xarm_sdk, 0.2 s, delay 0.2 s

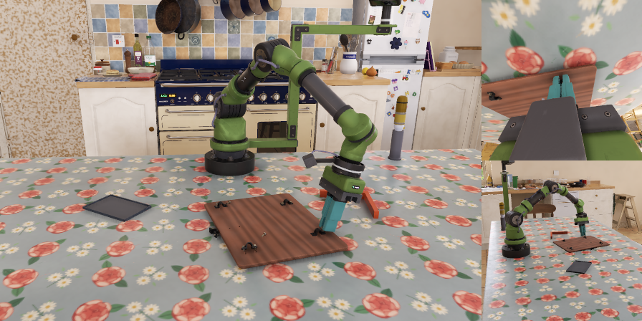R 491 188 30, 6 -25 -97, 98 21 0, 6. Camera 1259 -83 433, -95 9 -31, 9 100 1
arm.set_servo_cartesian([490.9, 187.7, 29.8, 179.8, 15.1, 102.3])
arm.set_gripper_position(56)

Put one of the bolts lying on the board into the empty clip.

arm.set_servo_cartesian([491.4, 188.5, 26.3, 179.8, 15.2, 102.3])
arm.set_gripper_position(0)
